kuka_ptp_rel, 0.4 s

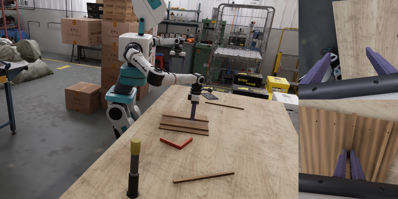R joints 65 56 -76 96 -104 85 43, 470 -315 40, 0 0 -100, -8 -100 0, 10. L joints 59 81 -51 122 91 -100 120, 350 369 177, 0 -1 -100, 99 -17 0, 100. Torso joints 341. Base. Camera 295 -1782 678, -7 94 -35, 99 10 7

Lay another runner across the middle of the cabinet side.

R: PTP_REL {A1 -0.74, A2 -0.24, A3 -0.26, A4 -0.49, A5 -0.53, A6 -0.90, A7 0.11}
R: GRIP(0.0)
